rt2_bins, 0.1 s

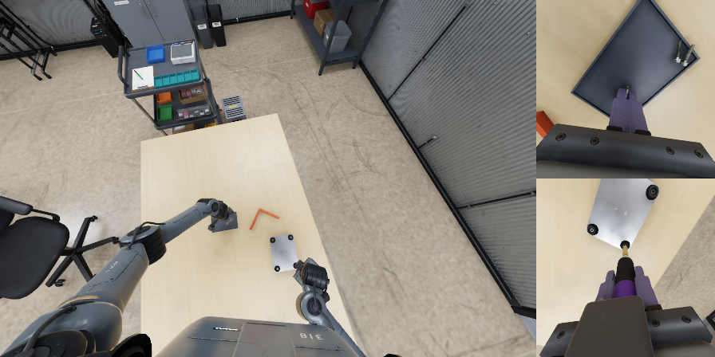R 141 -145 213, 0 0 -100, 76 -65 0, 29. L 362 241 15, 0 0 -100, 71 70 0, 3. Base. Camera 216 4 1055, 36 2 -93, 7 -100 0

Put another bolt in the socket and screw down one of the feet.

0 128 127 128 128 128 128 255 128 128 128 128 128 128 255 128 128 128
